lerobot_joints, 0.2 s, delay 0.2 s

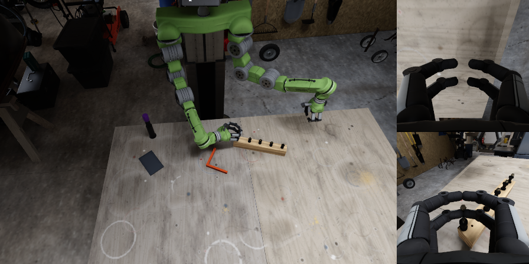R joints -17 4 63 19 114 -118 34, 441 168 126, -40 88 -26, 91 42 0, 0, tips 18 -6 130, 18 6 129, -18 8 130, -18 -7 130. L joints 51 15 67 32 63 -152 13, 402 592 138, -1 0 -100, -100 -1 1, 16, tips 18 16 131, 18 -16 131, -18 -16 131, -18 16 131. Torso joints 623. Base. Camera 1277 -39 1286, -59 -3 -81, 5 100 -7
{"right_j1.pos": -17.2, "right_j2.pos": 4.1, "right_j3.pos": 63.0, "right_j4.pos": 19.0, "right_j5.pos": 114.5, "right_j6.pos": -118.5, "right_j7.pos": 34.2, "right_grip.pos": 0, "right_thumb_x.pos": 18.4, "right_thumb_y.pos": -6.3, "right_thumb_z.pos": 129.8, "right_index_x.pos": 18.4, "right_index_y.pos": 6.0, "right_index_z.pos": 129.4, "right_middle_x.pos": -18.4, "right_middle_y.pos": 7.8, "right_middle_z.pos": 130.1, "right_ring_x.pos": -18.4, "right_ring_y.pos": -7.4, "right_ring_z.pos": 130.1, "left_j1.pos": 50.8, "left_j2.pos": 15.0, "left_j3.pos": 67.0, "left_j4.pos": 32.4, "left_j5.pos": 63.3, "left_j6.pos": -151.9, "left_j7.pos": 13.1, "left_grip.pos": 13, "left_thumb_x.pos": 18.4, "left_thumb_y.pos": 15.9, "left_thumb_z.pos": 130.5, "left_index_x.pos": 18.4, "left_index_y.pos": -16.1, "left_index_z.pos": 130.9, "left_middle_x.pos": -18.4, "left_middle_y.pos": -15.8, "left_middle_z.pos": 130.8, "left_ring_x.pos": -18.4, "left_ring_y.pos": 15.7, "left_ring_z.pos": 130.6, "t1.pos": 622.9, "forward.pos": 0.0, "left.pos": 0.0, "turn_left.pos": 0.0}

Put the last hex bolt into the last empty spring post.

{"right_j1.pos": -15.8, "right_j2.pos": 7.3, "right_j3.pos": 57.9, "right_j4.pos": 16.1, "right_j5.pos": 122.2, "right_j6.pos": -120.6, "right_j7.pos": 31.1, "right_grip.pos": 0, "right_thumb_x.pos": 18.4, "right_thumb_y.pos": -4.1, "right_thumb_z.pos": 128.4, "right_index_x.pos": 18.4, "right_index_y.pos": 2.1, "right_index_z.pos": 127.2, "right_middle_x.pos": -18.4, "right_middle_y.pos": 3.0, "right_middle_z.pos": 127.4, "right_ring_x.pos": -18.4, "right_ring_y.pos": -2.8, "right_ring_z.pos": 127.5, "left_j1.pos": 50.8, "left_j2.pos": 15.0, "left_j3.pos": 67.0, "left_j4.pos": 32.4, "left_j5.pos": 63.3, "left_j6.pos": -151.9, "left_j7.pos": 13.1, "left_grip.pos": 13, "left_thumb_x.pos": 18.4, "left_thumb_y.pos": 15.5, "left_thumb_z.pos": 130.9, "left_index_x.pos": 18.4, "left_index_y.pos": -16.1, "left_index_z.pos": 130.8, "left_middle_x.pos": -18.4, "left_middle_y.pos": -15.8, "left_middle_z.pos": 130.7, "left_ring_x.pos": -18.4, "left_ring_y.pos": 15.4, "left_ring_z.pos": 130.6, "t1.pos": 622.8, "forward.pos": 0.1, "left.pos": 0.0, "turn_left.pos": 0.0}
